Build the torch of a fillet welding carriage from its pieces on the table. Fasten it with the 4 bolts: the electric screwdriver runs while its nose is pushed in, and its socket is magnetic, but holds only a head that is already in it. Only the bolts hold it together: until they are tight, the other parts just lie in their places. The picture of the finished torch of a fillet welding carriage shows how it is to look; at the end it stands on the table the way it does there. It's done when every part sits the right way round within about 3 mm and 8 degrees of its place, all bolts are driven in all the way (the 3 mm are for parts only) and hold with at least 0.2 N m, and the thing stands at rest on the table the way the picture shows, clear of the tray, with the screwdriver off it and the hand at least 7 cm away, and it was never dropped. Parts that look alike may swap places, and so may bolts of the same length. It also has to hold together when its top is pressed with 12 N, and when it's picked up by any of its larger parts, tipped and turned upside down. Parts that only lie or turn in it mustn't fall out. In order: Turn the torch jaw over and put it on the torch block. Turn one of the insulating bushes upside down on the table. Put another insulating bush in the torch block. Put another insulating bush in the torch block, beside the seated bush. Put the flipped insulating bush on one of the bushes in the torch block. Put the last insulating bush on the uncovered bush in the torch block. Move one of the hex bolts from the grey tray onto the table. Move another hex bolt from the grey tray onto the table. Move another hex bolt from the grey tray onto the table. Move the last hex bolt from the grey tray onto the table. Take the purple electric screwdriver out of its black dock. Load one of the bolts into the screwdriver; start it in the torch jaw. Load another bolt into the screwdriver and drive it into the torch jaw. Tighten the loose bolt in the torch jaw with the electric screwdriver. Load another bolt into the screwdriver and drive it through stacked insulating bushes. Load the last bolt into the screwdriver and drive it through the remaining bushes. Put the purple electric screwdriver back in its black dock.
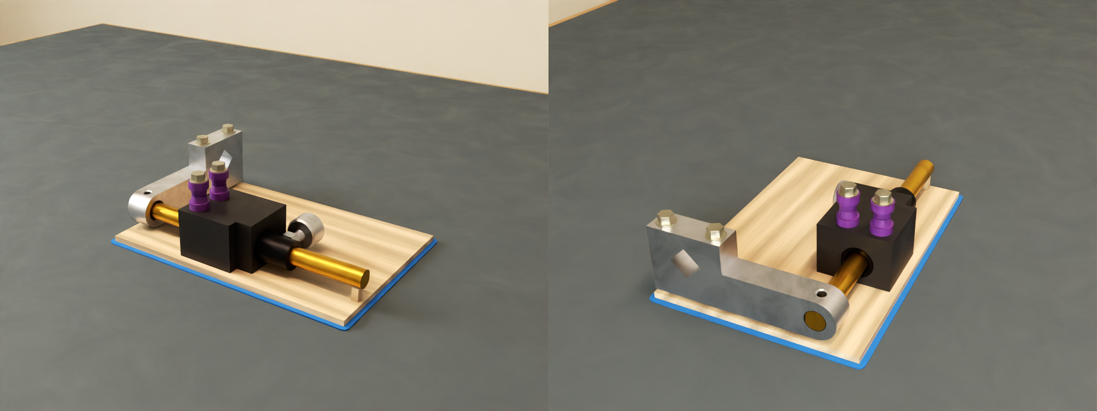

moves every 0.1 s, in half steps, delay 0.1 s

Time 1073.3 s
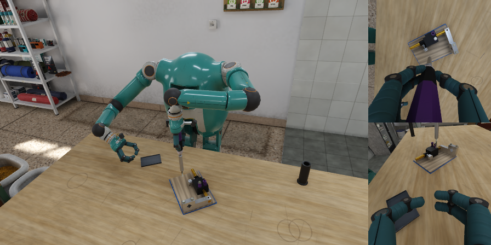C532 R419701497573562473465499406017t500482630i512516630m488516630e379673587 L484662460501600501489501401016t500516645i512485646m488481646e554617468

R442466559517482551500 L587490479500444500500
R442468559515482552500 L577490481500452500500
R441470557513480553500 L562490483502460499500
R441474557511480554500 L540500488502474499500
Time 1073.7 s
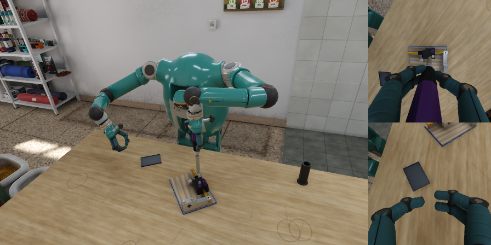C532 R405695510545589490479499402017t500482630i512516630m488516630e369656590 L502661456501600502528501404016t500516645i512485646m488481646e572616471

R444474553509482553500 L523512493500486500500
R453478550506484547500 L509518496499494498500
R462480539504486537500 L501514497
R475488528504492524500
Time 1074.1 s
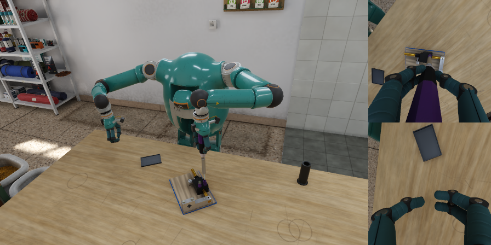C532 R392689523507600499493499400017t500482630i512516630m488516630e364640594 L507664454501600502538501408016t500516645i512485646m488481646e577617472

R485494517502496514500 L500500500
R493496509501498508500
R499498503501498502500
hold
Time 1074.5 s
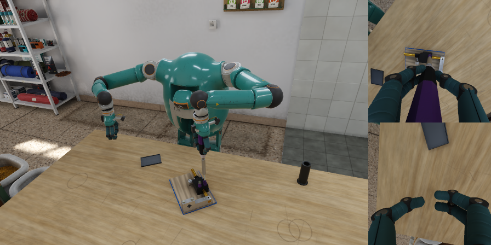C532 R389688525500600500495500400017t500482630i512516630m488516630e363638595 L507664454501600502538501407016t500516645i512485646m488481646e577617472

hold
hold
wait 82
L498502501
hold
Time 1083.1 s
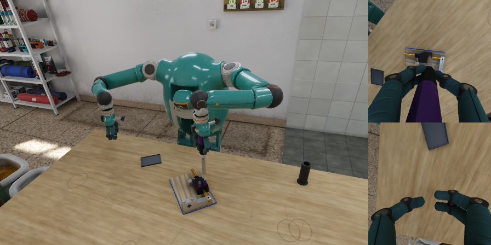C532 R389688525500600500496500400017t500482630i512516630m488516630e363638595 L507664454501600502538501407016t500516645i512485646m488481646e577617472

hold
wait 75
L500500500
hold
L498502501
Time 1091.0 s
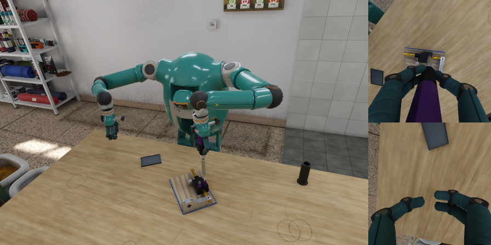C532 R389688525500600500496500400017t500482630i512516630m488516630e363638595 L506665454501600502538501407016t500516645i512485646m488481646e577617472

hold
L500502500
hold
L500502500
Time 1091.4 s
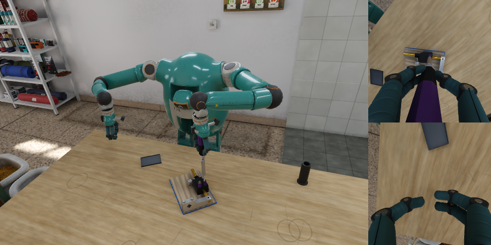C532 R389688525500600500496500400017t500482630i512516630m488516630e363638595 L506666454501600502538501407016t500516645i512485646m488481646e577618472

L500502500
hold
L500500500
L500500500
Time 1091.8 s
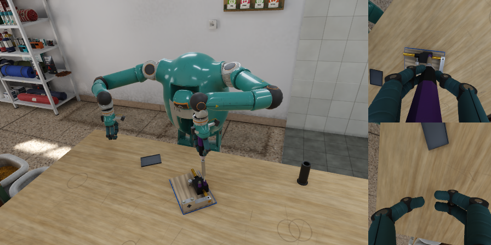C532 R389688525500600500496500400017t500482630i512516630m488516630e363638595 L506666454501600502538501407016t500516645i512485646m488481646e577618472

hold
hold
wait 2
Le497526499
hold
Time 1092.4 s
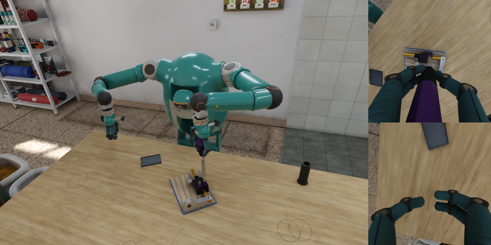C532 R389688525500600500496500400017t500482630i512516630m488516630e363638595 L506666454501600502538501407016t500516645i512485646m488481646e577618472

hold
L500498500
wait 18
L500500500
L503506501
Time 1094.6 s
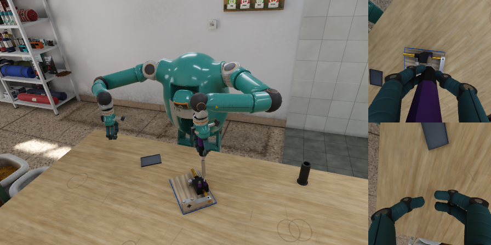C532 R389688525500600500496500400017t500482630i512516630m488516630e363638595 L506666454501600502538501407016t500516645i512485646m488481646e577622472

L504510500
L502508499
L500508500
L498508501
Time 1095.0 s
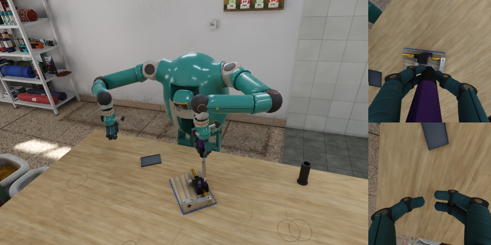C532 R389688525500600500496500400017t500482630i512516630m488516630e363638595 L507669454501600502538501407016t500516645i512485646m488481646e577623472

L498508501
L500508500
L500510500
L500508500
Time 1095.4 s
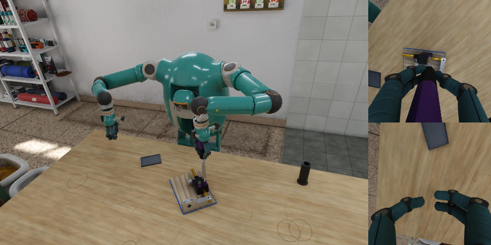C532 R389688525500600500496500400017t500482630i512516630m488516630e363638595 L507671454501600502538501407016t500516645i512485646m488481646e577624472

L500510500
L499512498
R500500500
L503508501
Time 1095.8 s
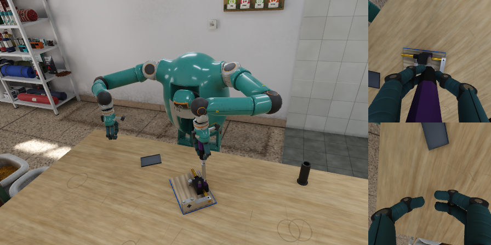C532 R389688525500600500496500400017t500482630i512516630m488516630e363638595 L506672454501600502538501407016t500516645i512485646m488481646e577624472

L502508504
L499510503
L498506501
L500502500
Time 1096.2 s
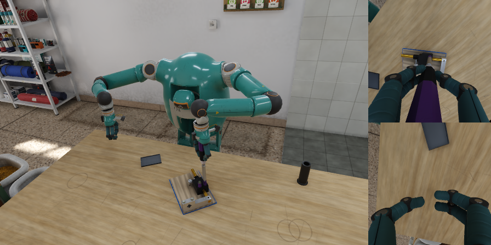C532 R389689525500600500496500400017t500482630i512516630m488516630e363639595 L507673454501600502538501407016t500516645i512485646m488481646e577625472

L500504500
L500504500
L500506500
hold
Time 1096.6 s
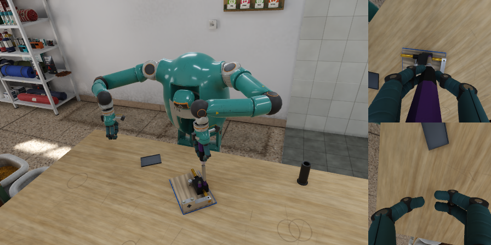C532 R389688525500600500496500400017t500482630i512516630m488516630e363638595 L506673454501600502538501407016t500516645i512485646m488481646e577625472

hold
hold
hold
hold
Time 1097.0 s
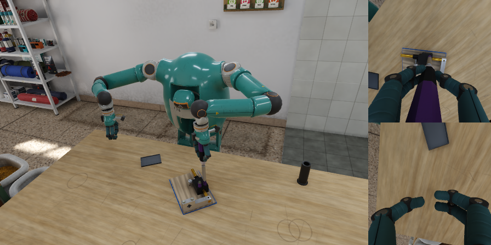C532 R389688525500600500496500400017t500482630i512516630m488516630e363638595 L506674454501600502538501407016t500516645i512485646m488481646e577625472

hold
hold
hold
hold
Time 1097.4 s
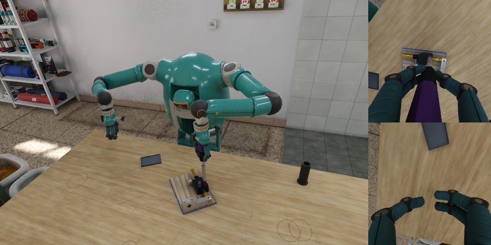C532 R389688525500600500496500400017t500482630i512516630m488516630e363638595 L506674454501600502538501407016t500516645i512485646m488481646e577625472

hold
hold
hold
hold
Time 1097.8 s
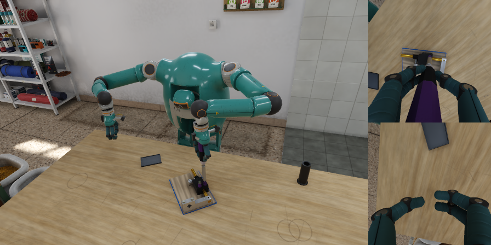C532 R389688525500600500496500400017t500482630i512516630m488516630e363638595 L506674454501600502538501407016t500516645i512485646m488481646e577625472

hold
hold
hold
L503506501
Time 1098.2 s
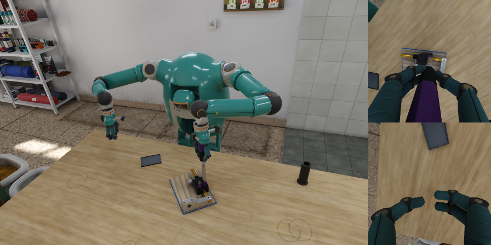C532 R389688525500600500496500400017t500482630i512516630m488516630e363638595 L506674454501600502538501407016t500516645i512485646m488481646e577625472

L503512501
L500512500
hold
hold
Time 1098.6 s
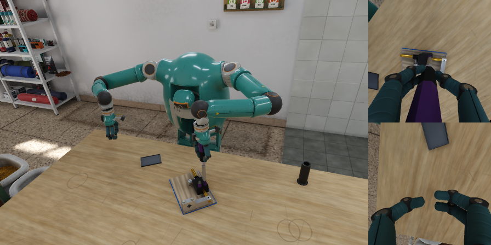C532 R389688525500600500496500400017t500482630i512516630m488516630e363638595 L506674454501600501538501407016t500516645i512485646m488481646e578625472

hold
hold
L500510500
hold
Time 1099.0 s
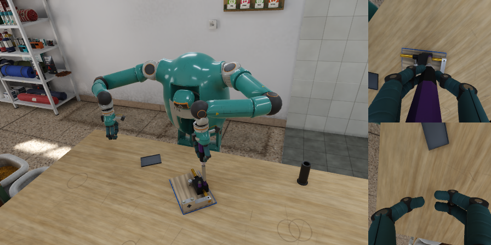C532 R389688525500600500496500400017t500482630i512516630m488516630e363638595 L506674454501600502538501407016t500516645i512485646m488481646e577626472

hold
hold
L501510502
hold
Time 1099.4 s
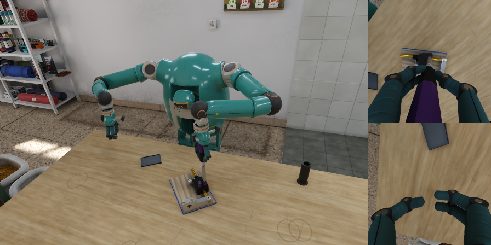C532 R389688525500600500496500400017t500482630i512516630m488516630e363638595 L506675454501600502538501407016t500516645i512485646m488481646e577626472

hold
hold
L502510499
hold
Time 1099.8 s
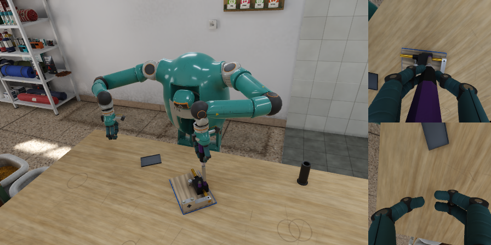C532 R389688525500600500496500400017t500482630i512516630m488516630e363638595 L506675454501600501538501407016t500516645i512485646m488481646e578626472

hold
L501510502
hold
hold
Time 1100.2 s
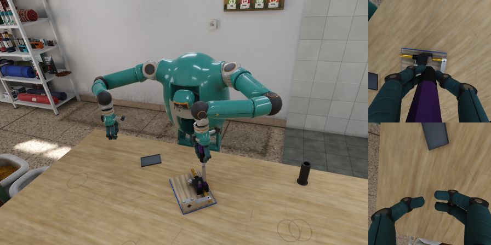C532 R389688525500600500496500400017t500482630i512516630m488516630e363638595 L507675454501600502538501407016t500516645i512485646m488481646e578626472

L500510500
hold
hold
hold
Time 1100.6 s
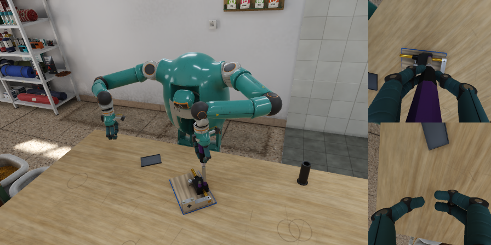C532 R389688525500600500496500400017t500482630i512516630m488516630e363638595 L507676454501600501538501407016t500516645i512485646m488481646e578626472

L501510502
hold
L500510500
hold
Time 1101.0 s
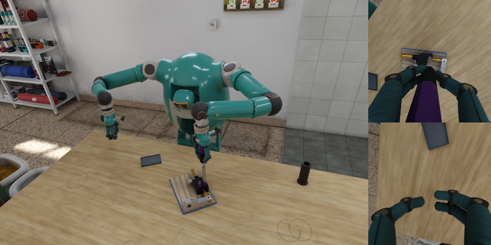C532 R389688525500600500496500400017t500482630i512516630m488516630e363638595 L507676454501600501538501408016t500516645i512485646m488481646e578626472

hold
hold
hold
hold
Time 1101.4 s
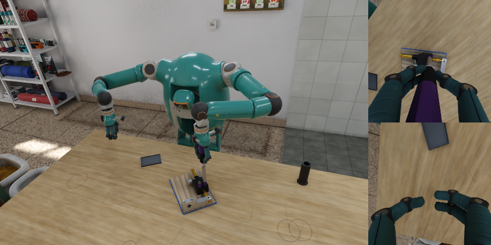C532 R389688525500600500496500400017t500482630i512516630m488516630e363638595 L507676454501600502538501408016t500516645i512485646m488481646e578626472

L501508502501500502500e495558504
hold
hold
L500504500
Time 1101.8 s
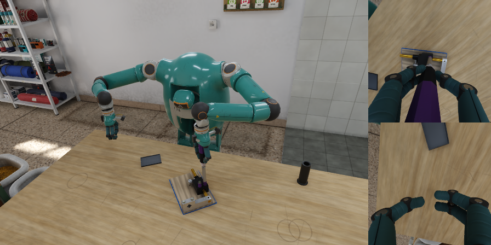C532 R389688525500600500496500400017t500482630i512516630m488516630e363638595 L507676454501600502538501408016t500516645i512485646m488481646e577633473

L500502500e502490499
L500500500
L500500500e504484498
hold
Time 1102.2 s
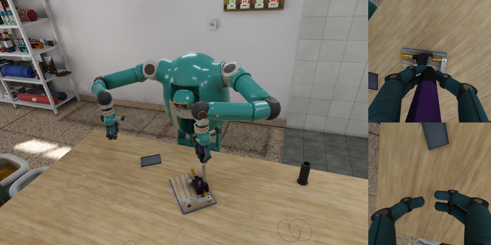C532 R389688525500600500496500400017t500482630i512516630m488516630e363638595 L507675454501600502538501408016t500516645i512485646m488481646e577631472

hold
L500506500
L500510500
L500512500
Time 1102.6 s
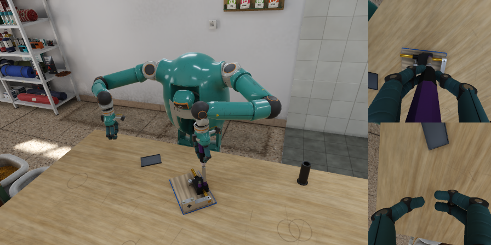C532 R389688525500600500496500400017t500482630i512516630m488516630e363638595 L507675454501600502538501408016t500516645i512485646m488481646e577630472

L500512500
hold
hold
hold
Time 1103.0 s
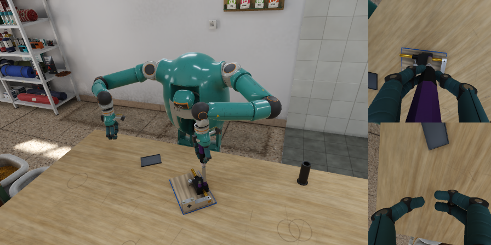C532 R389688525500600500496500400017t500482630i512516630m488516630e363638595 L507676454500600502538501408016t500516645i512485646m488481646e578630472

hold
hold
hold
hold
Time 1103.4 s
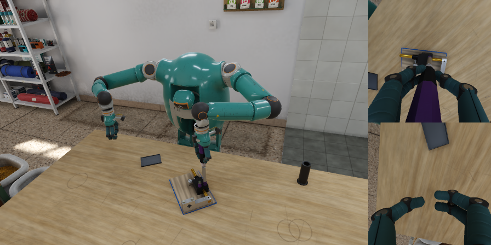C532 R389688525500600500496500400017t500482630i512516630m488516630e363638595 L507676454501600502538501408016t500516645i512485646m488481646e577630472

hold
hold
hold
hold
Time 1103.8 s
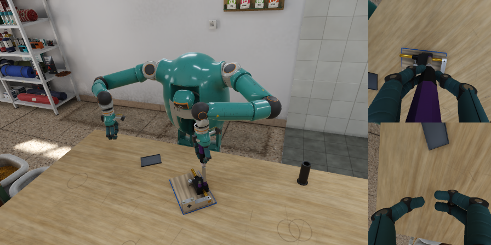C532 R389688525500600500496500400017t500482630i512516630m488516630e363638595 L507676454501600502538501408016t500516645i512485646m488481646e577630472

hold
hold
hold
hold
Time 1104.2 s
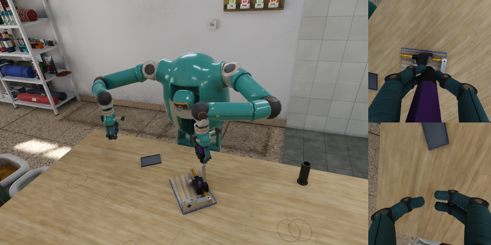C532 R389688525500600500496500400017t500482630i512516630m488516630e363638595 L507676454501600502538501408016t500516645i512485646m488481646e577630472

hold
hold
hold
hold
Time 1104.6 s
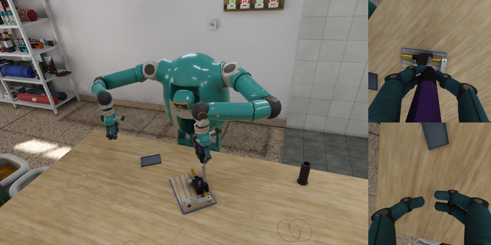C532 R389688525500600500496500400017t500482630i512516630m488516630e363638595 L507676454501600502538501408016t500516645i512485646m488481646e577630472

hold
hold
hold
hold
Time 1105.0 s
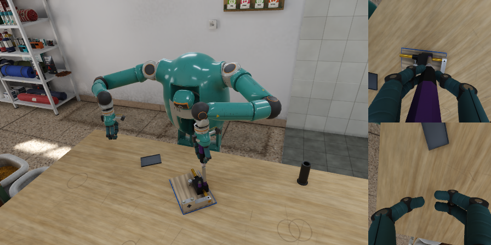C532 R389688525500600500496500400017t500482630i512516630m488516630e363638595 L507676454501600502538501408016t500516645i512485646m488481646e577630472

hold
hold
hold
hold
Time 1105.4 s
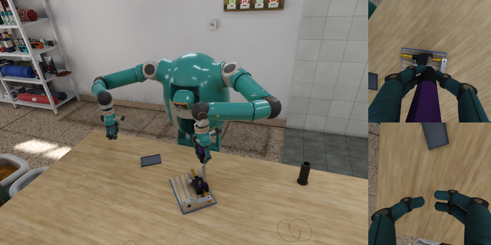C532 R389688525500600500496500400017t500482630i512516630m488516630e363638595 L507676454501600502538501408016t500516645i512485646m488481646e577630472

hold
hold
hold
hold
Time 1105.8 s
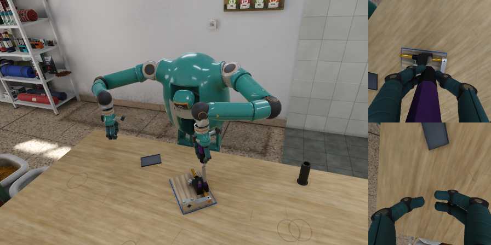C532 R389688525500600500496500400017t500482630i512516630m488516630e363638595 L507676454501600502538501408016t500516645i512485646m488481646e577630472

hold
hold
hold
hold
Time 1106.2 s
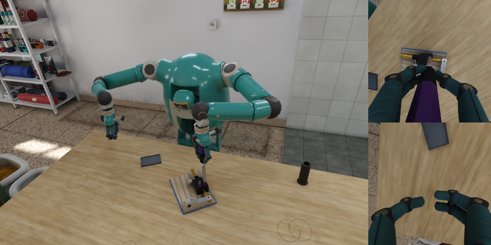C532 R389688525500600500496500400017t500482630i512516630m488516630e363638595 L507676454501600502538501408016t500516645i512485646m488481646e577630472

hold
hold
hold
hold
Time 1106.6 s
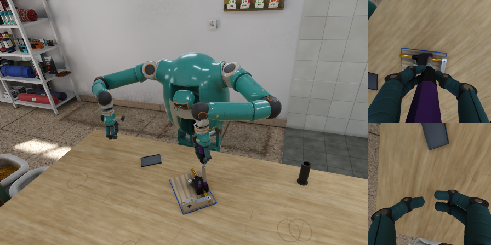C532 R389688525500600500496500400017t500482630i512516630m488516630e363638595 L507676454501600502538501408016t500516645i512485646m488481646e577630472

hold
hold
hold
hold
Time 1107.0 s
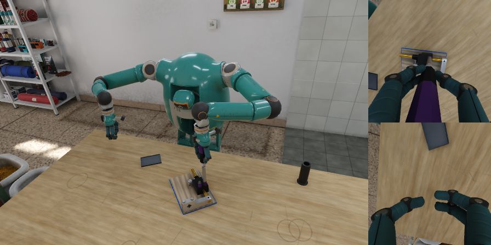C532 R389688525500600500496500400017t500482630i512516630m488516630e363638595 L507676454501600502538501408016t500516645i512485646m488481646e577630472

hold
hold
hold
hold
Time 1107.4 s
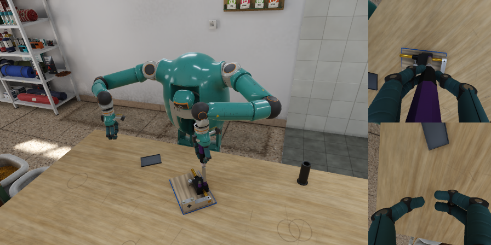C532 R389688525500600500496500400017t500482630i512516630m488516630e363638595 L507676454501600502538501408016t500516645i512485646m488481646e577630472

hold
hold
hold
hold
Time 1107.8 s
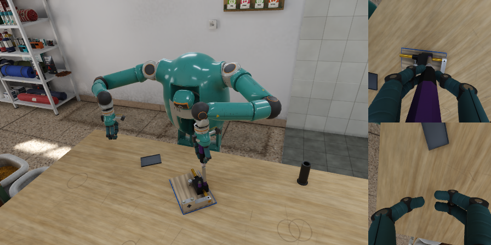C532 R389688525500600500496500400017t500482630i512516630m488516630e363638595 L507676454501600502538501408016t500516645i512485646m488481646e577630472

hold
hold
hold
hold
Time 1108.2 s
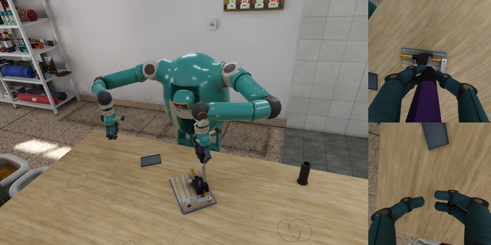C532 R389688525500600500496500400017t500482630i512516630m488516630e363638595 L507676454501600502538501408016t500516645i512485646m488481646e577630472

hold
hold
hold
hold
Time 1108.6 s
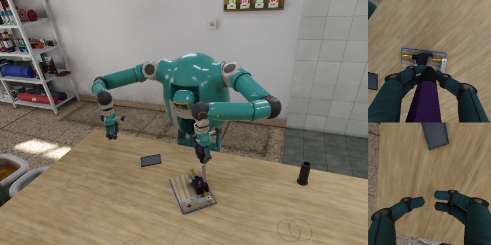C532 R389688525500600500496500400017t500482630i512516630m488516630e363638595 L507676454501600502538501408016t500516645i512485646m488481646e577630472

hold
hold
hold
hold
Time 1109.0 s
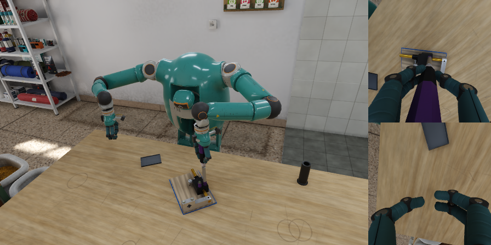C532 R389688525500600500496500400017t500482630i512516630m488516630e363638595 L507676454501600502538501408016t500516645i512485646m488481646e577630472

hold
hold
hold
hold
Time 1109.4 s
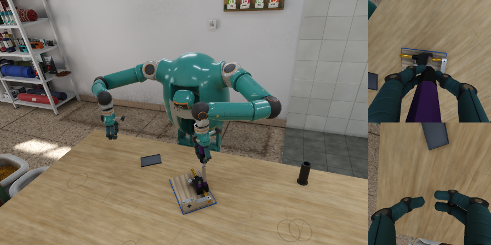C532 R389688525500600500496500400017t500482630i512516630m488516630e363638595 L507676454501600502538501408016t500516645i512485646m488481646e577630472

L500500500
L500486500
L499474498
L497462497e495472498
